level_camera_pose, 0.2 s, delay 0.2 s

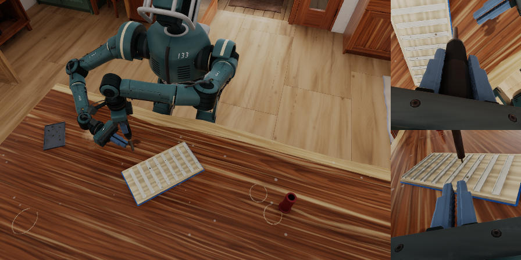R -314 990 681, 87 17 -47, -47 -1 -88, 5. L -270 817 640, 0 100 -1, -20 0 98, 28. Base. Camera 1072, -1 80 61, 100 1 0
R422748420587517453453499412005 L432704410500600499480500598028 B500500500

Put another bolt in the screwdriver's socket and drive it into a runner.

R422748420587517453452499412008 L448711395500600500480500598000
